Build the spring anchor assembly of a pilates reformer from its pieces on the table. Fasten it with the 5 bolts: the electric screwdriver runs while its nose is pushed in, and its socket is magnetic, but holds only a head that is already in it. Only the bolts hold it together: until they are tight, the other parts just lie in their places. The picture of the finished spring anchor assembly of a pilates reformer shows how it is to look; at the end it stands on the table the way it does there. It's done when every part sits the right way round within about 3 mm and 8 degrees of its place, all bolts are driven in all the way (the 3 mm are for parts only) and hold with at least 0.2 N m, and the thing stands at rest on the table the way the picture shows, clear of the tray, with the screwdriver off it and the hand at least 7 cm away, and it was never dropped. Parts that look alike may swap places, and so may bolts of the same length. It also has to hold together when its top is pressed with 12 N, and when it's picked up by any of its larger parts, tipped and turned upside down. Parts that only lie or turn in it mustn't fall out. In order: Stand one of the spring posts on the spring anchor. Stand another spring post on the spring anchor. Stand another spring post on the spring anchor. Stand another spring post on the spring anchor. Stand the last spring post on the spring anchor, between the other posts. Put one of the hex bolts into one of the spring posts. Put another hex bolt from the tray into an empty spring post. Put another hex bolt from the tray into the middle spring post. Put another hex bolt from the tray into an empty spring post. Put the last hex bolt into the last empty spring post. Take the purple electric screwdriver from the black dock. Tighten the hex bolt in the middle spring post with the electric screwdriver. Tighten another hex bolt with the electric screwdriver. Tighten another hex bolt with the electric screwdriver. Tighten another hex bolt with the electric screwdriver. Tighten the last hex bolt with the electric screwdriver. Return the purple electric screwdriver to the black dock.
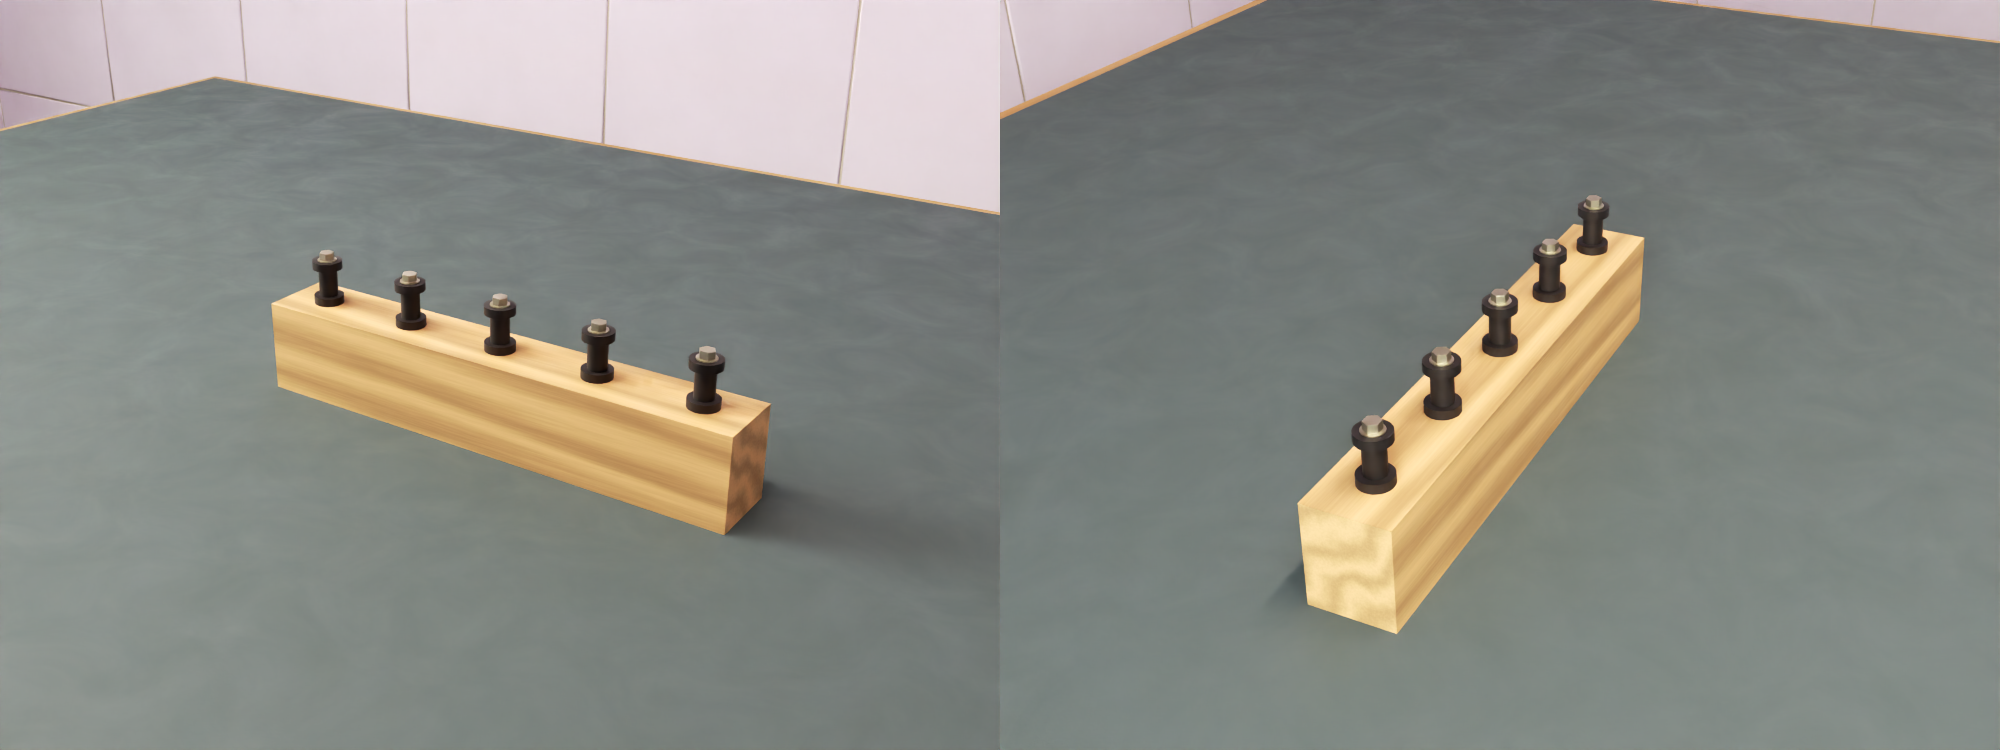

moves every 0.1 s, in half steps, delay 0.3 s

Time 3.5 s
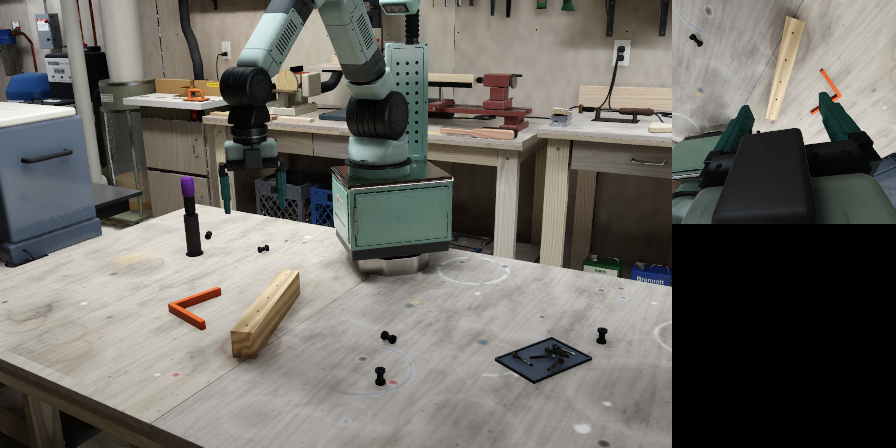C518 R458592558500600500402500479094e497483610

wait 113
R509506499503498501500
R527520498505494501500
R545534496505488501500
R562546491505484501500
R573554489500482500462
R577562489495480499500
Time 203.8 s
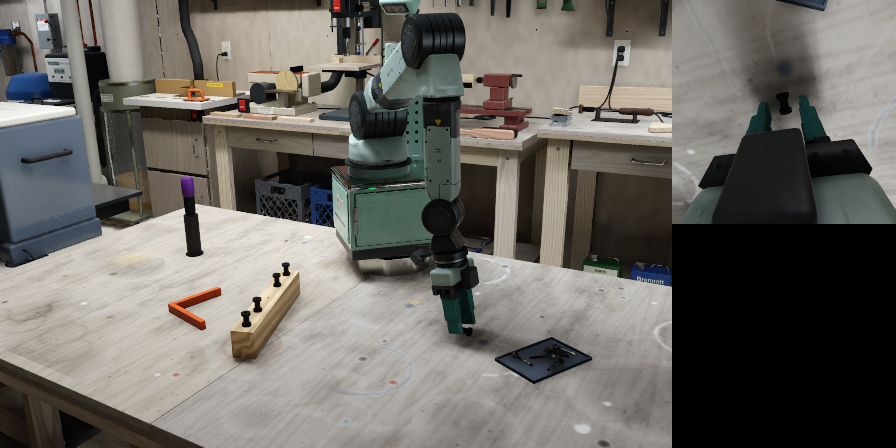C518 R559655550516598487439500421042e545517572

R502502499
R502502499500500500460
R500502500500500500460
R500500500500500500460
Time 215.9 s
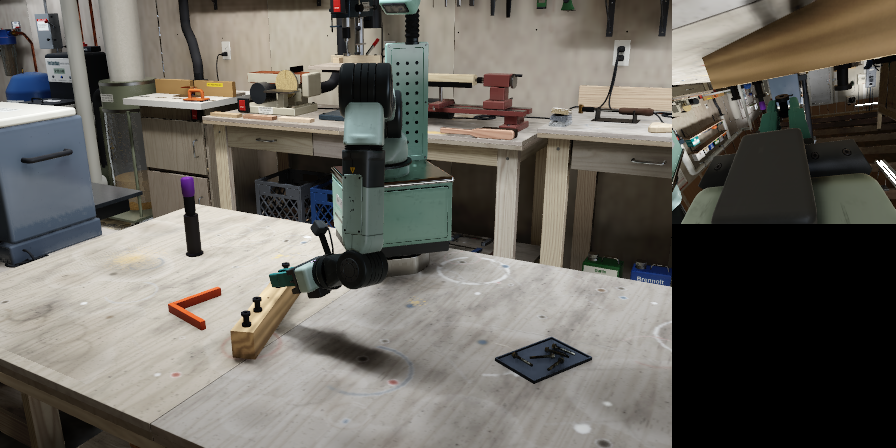C518 R464633570425529559438500422017e513538560

hold
hold
hold
hold
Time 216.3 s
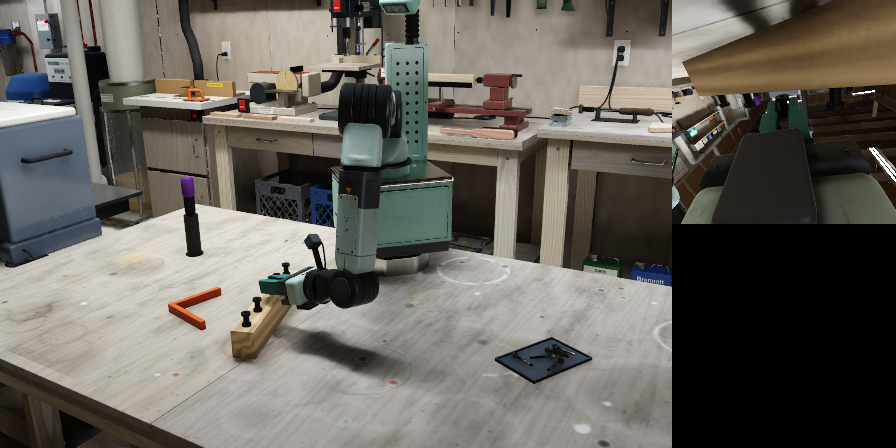C518 R459636569423521560438500421017e513546558

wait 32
R500500500501500502500
R500498500502500503500
R500498500503500505500
R502500499503500505500
R502502499504500507500
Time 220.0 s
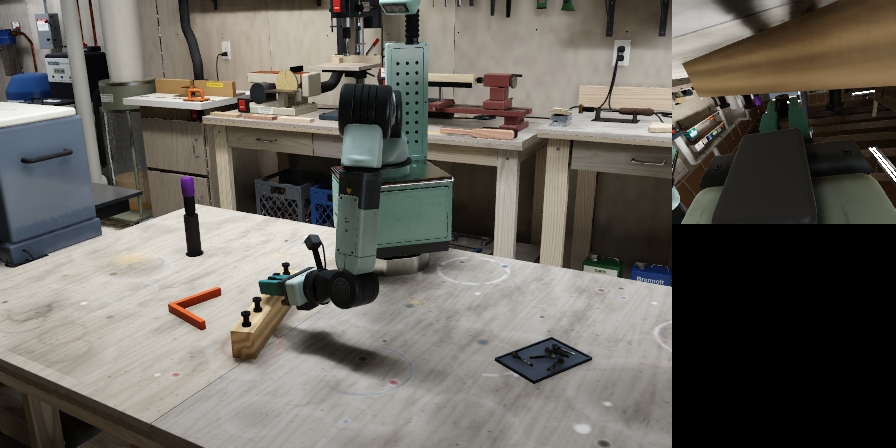C518 R459636569423520560438500421017e513547558

R499504498504500507500
R500508500
R501510502501500502500
R500508500
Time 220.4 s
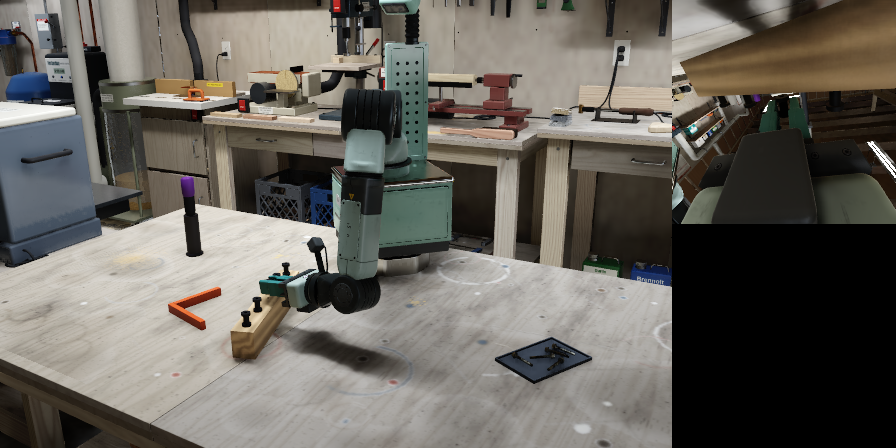C518 R460636569422517561439499421017e514549558

R500506500
R500504500
R502504499
R502502499500500500517
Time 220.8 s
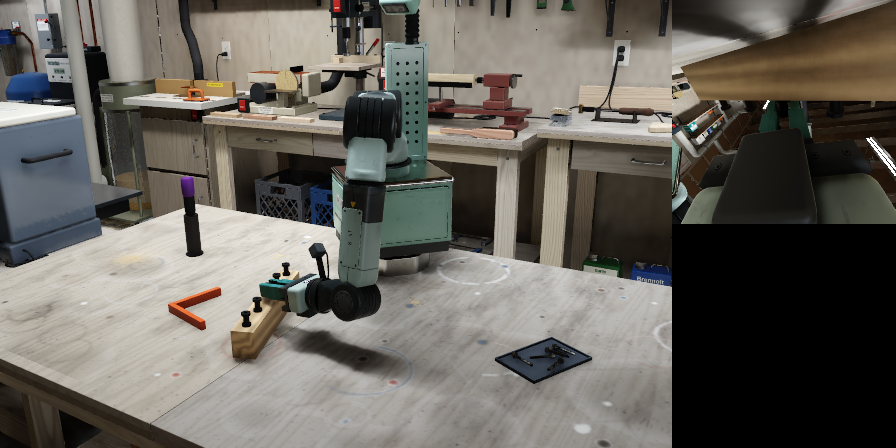C518 R459638569422513561439499421017e515552557

hold
hold
hold
hold
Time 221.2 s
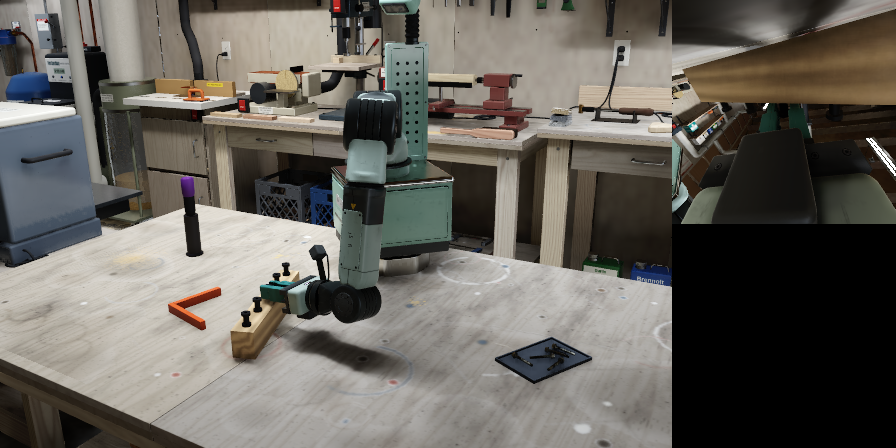C518 R460638569422513561439499421017e515553557

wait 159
R503498498
R514488489499498498500
R529478478495498496500
R549482466492496491500
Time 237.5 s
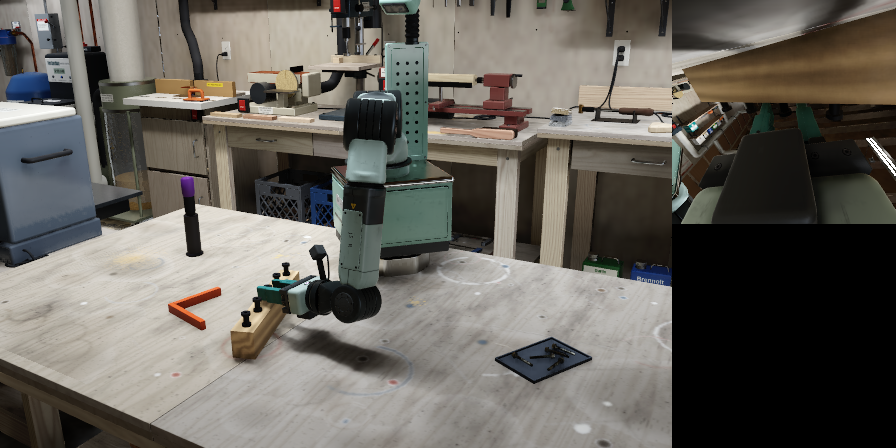C518 R460638569422513561439499421034e515553557

R567488453490492487500
R579496445491490485500
R586502441490490483500e531478505
R588504445487490482500
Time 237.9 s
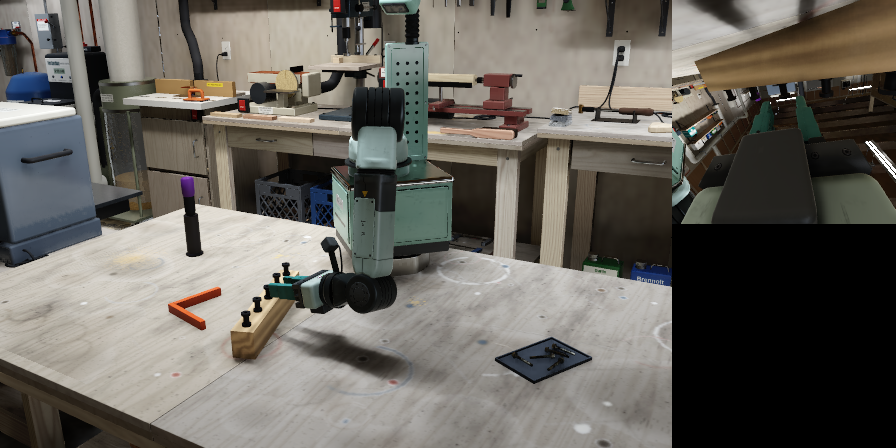C518 R468635563421520558441498419034e518548558

R590506448487490482493
R590504452490490483500
R591502454491488482500
R593504456491488482500
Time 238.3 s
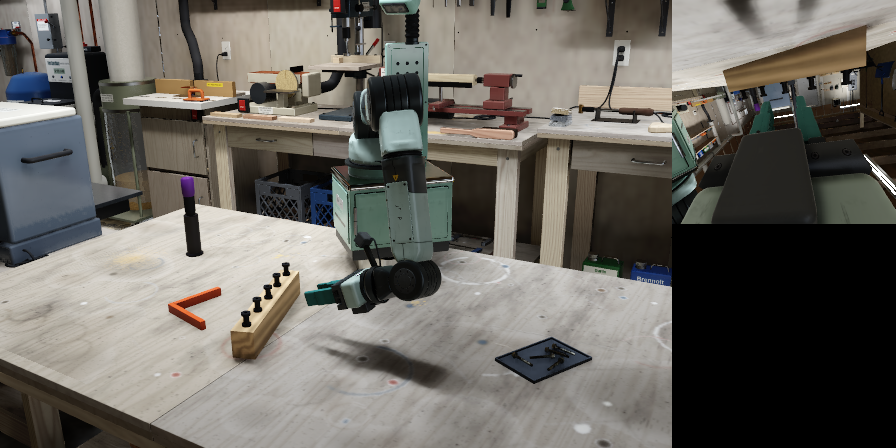C518 R487635551420535549447499415034e526543559

R596508458490490483500
R596506458491490482500
R595502459492488484500
R593502465492488484500e529502506
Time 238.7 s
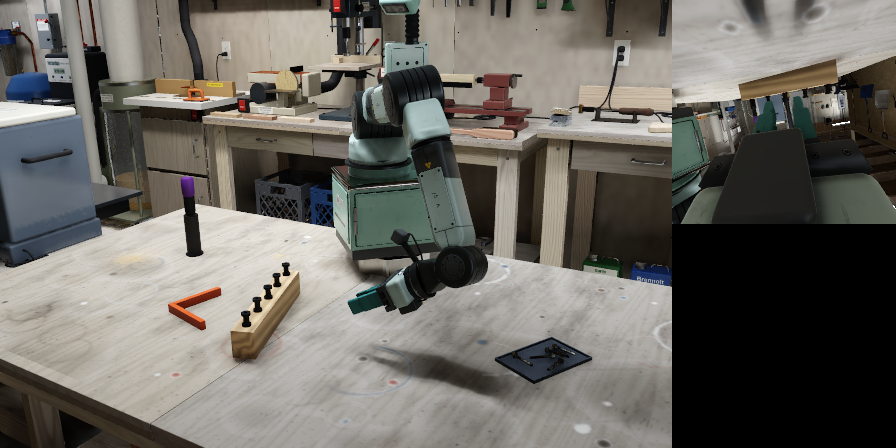C518 R508636541422549540454499411027e535540560

R597504467492488484500
R594504469495488484500
R599504471495488484500
R599504475495488484500
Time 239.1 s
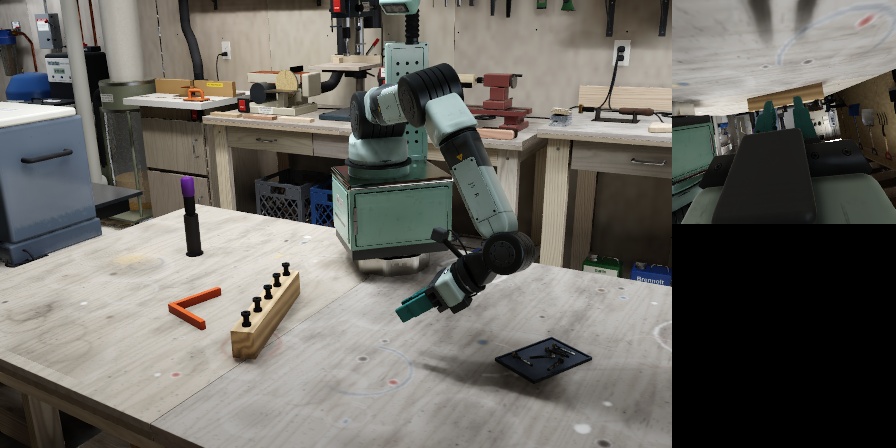C518 R530637533426561530462499407027e543540561

R601506479495486484500
R602508483495488484500
R605510484496488486500
R600508484496488486500
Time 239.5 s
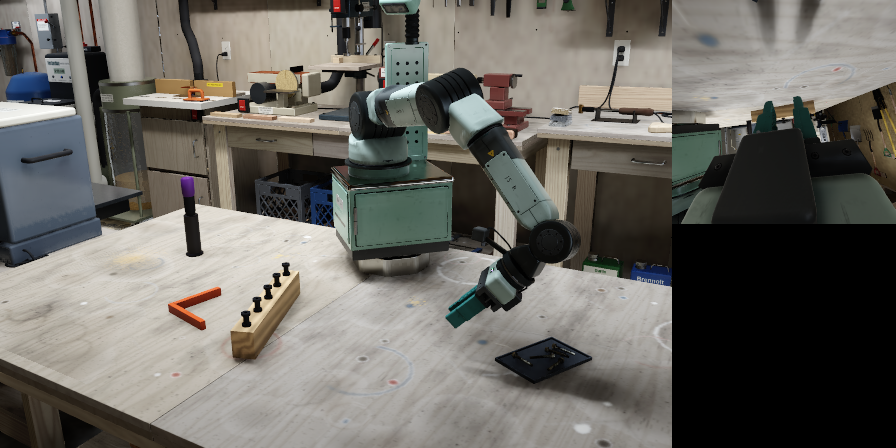C518 R552638527432570521471500404027e552543563

R598510485496486486500
R592510486497488488500
R584514492498488489500
R571518494498490492500
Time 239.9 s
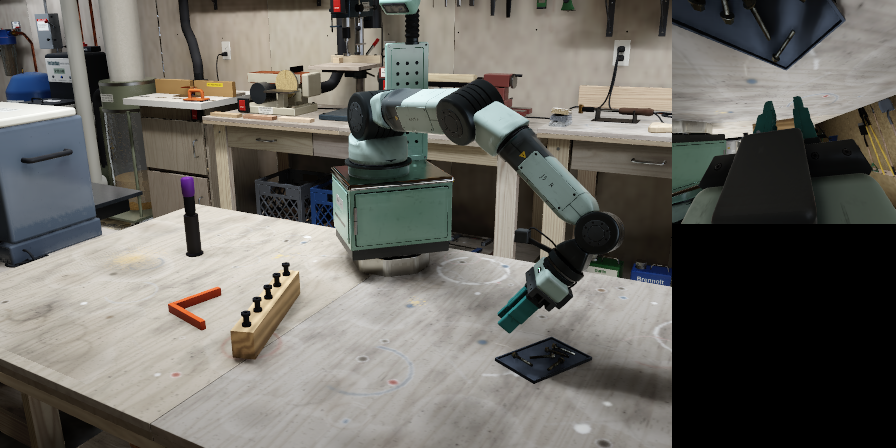C518 R575639523438578513480500402027e563550566

R553520496499492494500
R528522497
R511524498499498498500
R502516499
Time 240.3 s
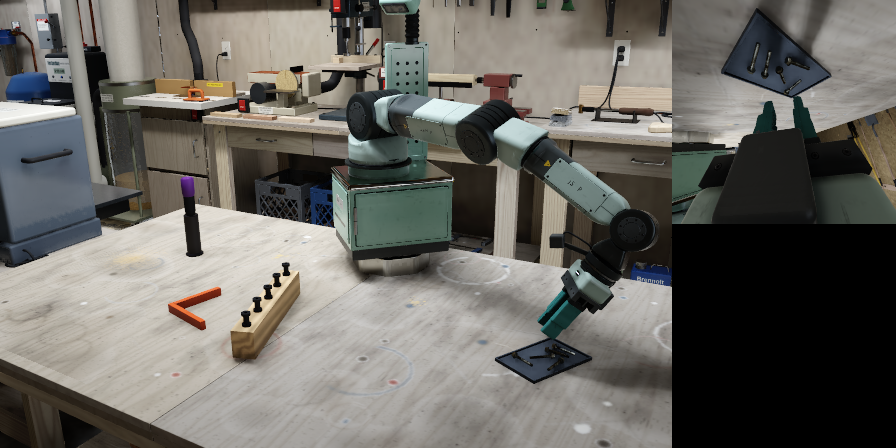C518 R592643522443582507488500401027e573560571

R500506500
hold
hold
hold
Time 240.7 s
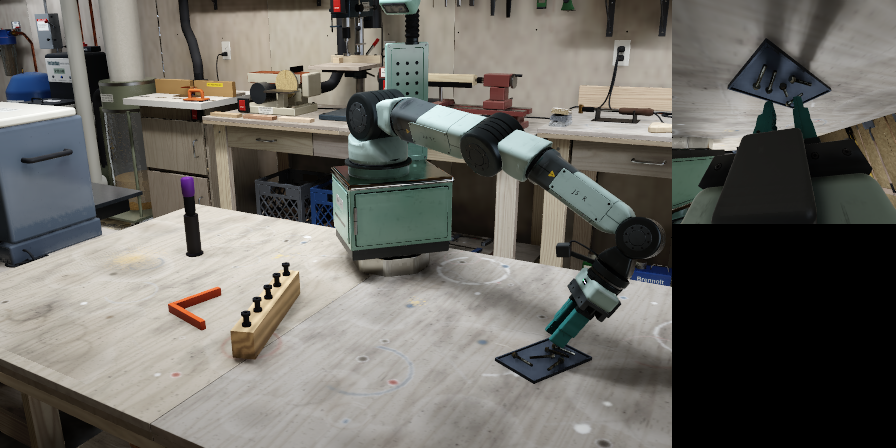C518 R595647522444583506490500401027e576567573

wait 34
R500500500500500500489
R493504500500498500500
R486510499500494500500
R486516499500492500500
R493520497
R498522497
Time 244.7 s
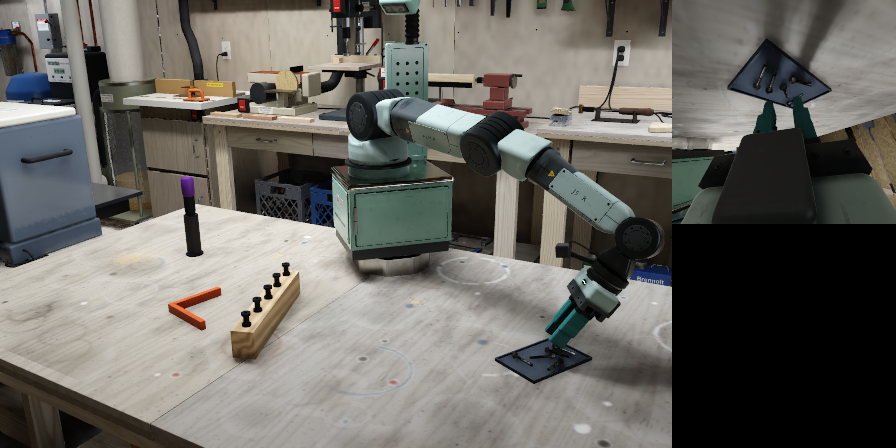C518 R594647522444583506490500400027e575566573

R499518498
R500514500
R501510502
R501506502
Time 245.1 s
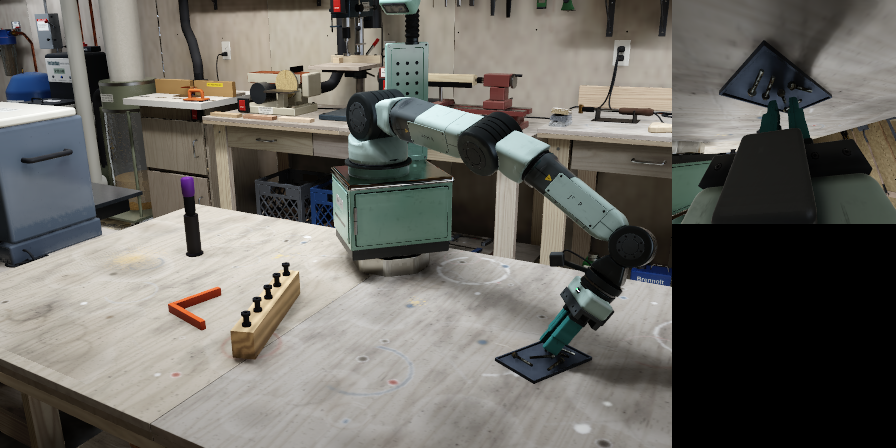C518 R592651521444583503494500400016e574567572

R500506500
hold
R498504501
R500502500500498500484
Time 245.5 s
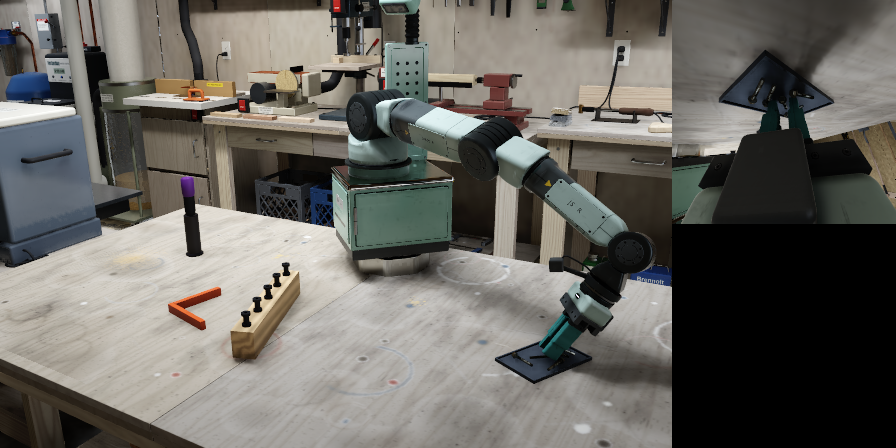C518 R592653521444583503494500400016e575569573

hold
hold
hold
hold
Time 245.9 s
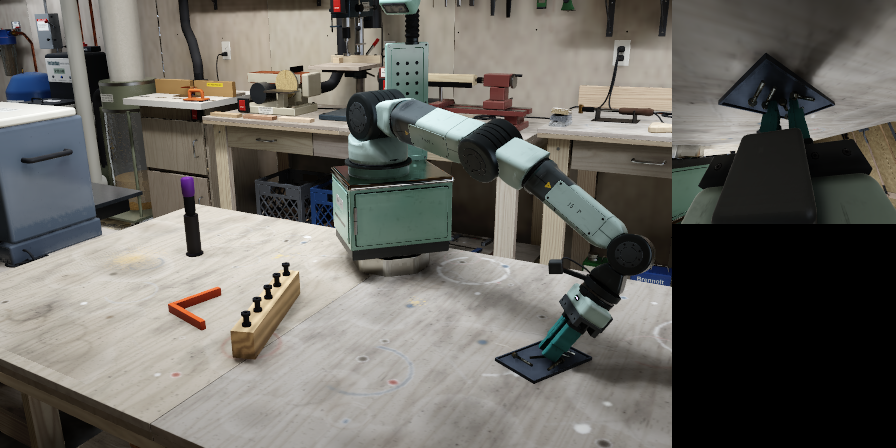C518 R592654521444583503494500400016e575569573

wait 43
R498496501499502498500
R497476502500502496500e482464485
R491456501500504493500
R476452498498510485500
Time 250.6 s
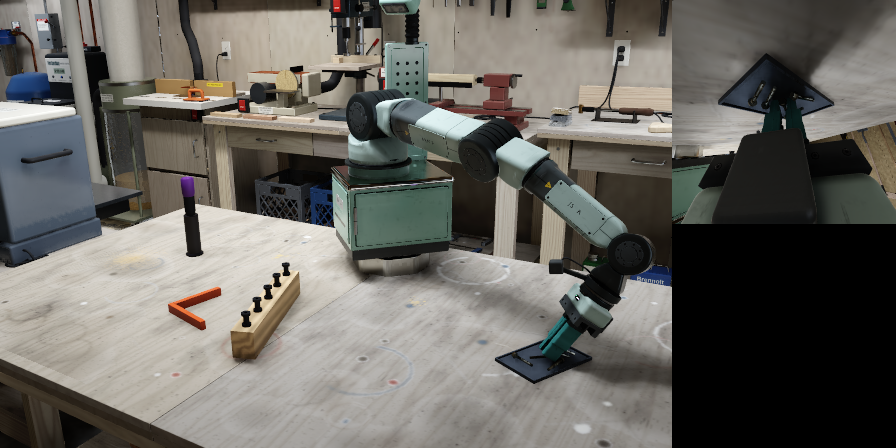C518 R592654521444583503495500400011e575569573

R462462499497516476500
R453470500497520472500
R453476500496520470500
R450480498493522469500
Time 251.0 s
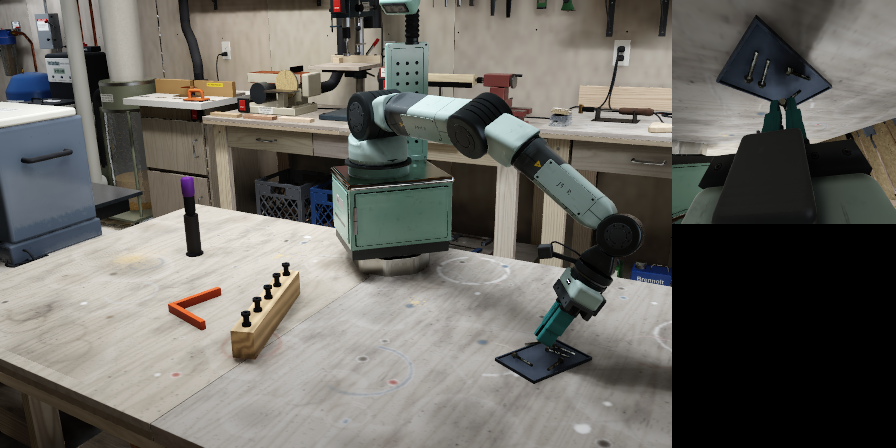C518 R588646521452587505489499401011e568556568

R451482497493522469500
R451484497492522472500
R451488497491522473500
R450490498489524474500
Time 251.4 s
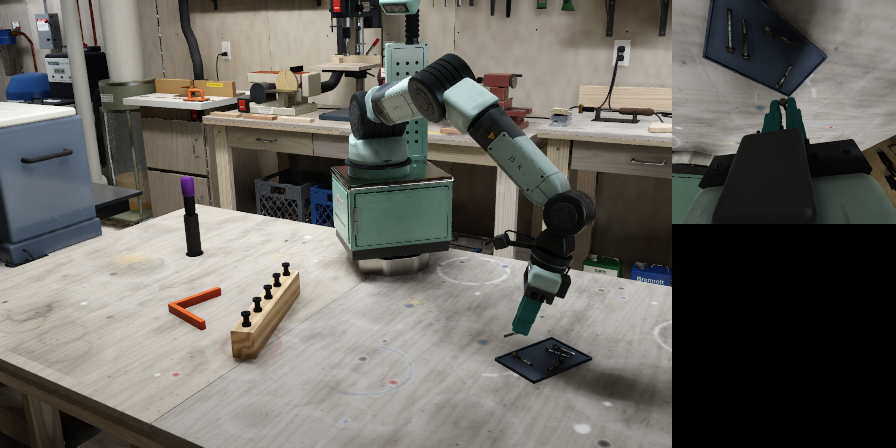C518 R578641521474596507473499404011e549538564

R446490500489524474500
R443488499487524475500
R445488498486526476500
R446488495485526479500e431470521
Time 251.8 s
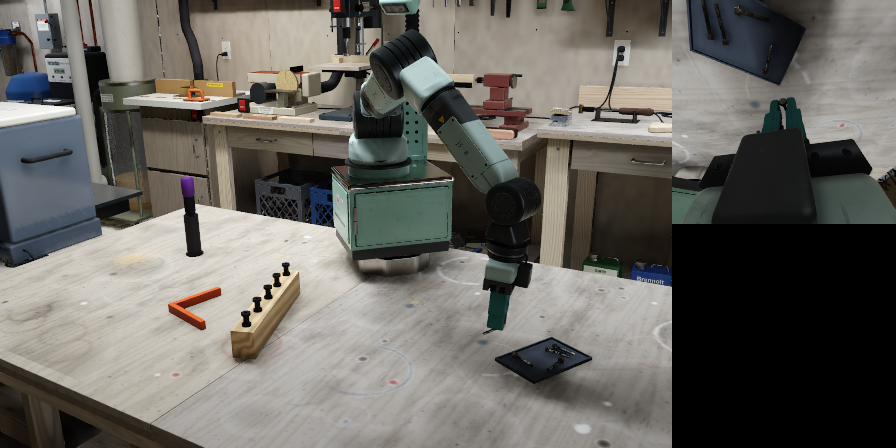C518 R567638520495600502456500410011e531526564

R448488494486526480500
R447490497486526480500
R445490498484526482500
R443492499482528483500
